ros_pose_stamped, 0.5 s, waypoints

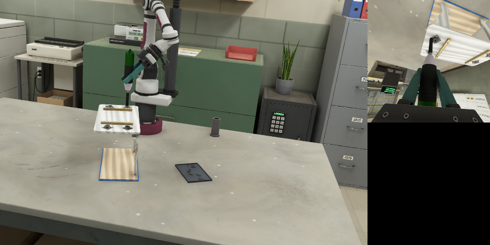R 290 -12 304, 36 -62 -70, 86 50 0, 35. Camera 1778 473 669, -94 -15 -32, -19 98 9
pose: {position: {x: 0.2902, y: -0.0120, z: 0.3039}, orientation: {x: 0.459, y: 0.800, z: -0.193, w: 0.335}}
gripper: {position: 0.0351}

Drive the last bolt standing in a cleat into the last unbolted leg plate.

pose: {position: {x: 0.2903, y: -0.0120, z: 0.3008}, orientation: {x: 0.460, y: 0.800, z: -0.194, w: 0.334}}
gripper: {position: 0.0256}
